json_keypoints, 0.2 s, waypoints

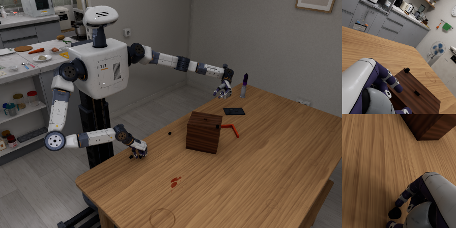R 366 -13 17, 0 0 -100, 47 88 0, 15, tips 15 26 125, 15 67 126, 7 44 74, -10 40 66, -21 39 60. L 500 521 270, -17 -93 -34, -98 17 0, 16, tips 15 -25 124, 15 -69 126, 7 -44 74, -10 -40 66, -22 -39 59. Base. Camera 1317 -782 1065, -58 62 -53, 72 69 2
{"right": {"points": [366.1, -13.4, 137.4, 358.1, -28.3, 17.4, 374.5, 2.2, 17.5], "thumb": [15.2, 25.9, 124.6], "index": [15.1, 67.5, 125.6], "middle": [6.5, 43.6, 74.1], "ring": [-10.3, 39.7, 66.0], "little": [-21.2, 38.8, 59.8]}, "left": {"points": [519.6, 632.2, 310.9, 482.1, 524.3, 270.1, 517.5, 518.0, 270.0], "thumb": [15.1, -25.2, 124.5], "index": [14.9, -68.6, 125.7], "middle": [6.7, -43.7, 74.1], "ring": [-9.7, -40.0, 65.6], "little": [-21.6, -38.8, 59.0]}, "base": [0.0, 0.0, 0.000]}

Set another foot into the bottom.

{"right": {"points": [366.3, -13.3, 137.6, 360.4, -24.3, 17.6, 372.6, -1.6, 17.7], "thumb": [15.3, 31.9, 124.6], "index": [15.1, 61.4, 125.6], "middle": [6.5, 43.6, 74.2], "ring": [-10.4, 39.7, 66.1], "little": [-20.9, 38.8, 59.8]}, "left": {"points": [519.8, 631.9, 310.9, 482.2, 524.0, 270.1, 517.7, 517.7, 269.9], "thumb": [15.2, -25.0, 124.5], "index": [14.8, -68.6, 125.6], "middle": [6.7, -43.7, 74.3], "ring": [-9.7, -40.0, 65.7], "little": [-21.6, -38.8, 59.1]}, "base": [0.0, 0.2, 0.000]}
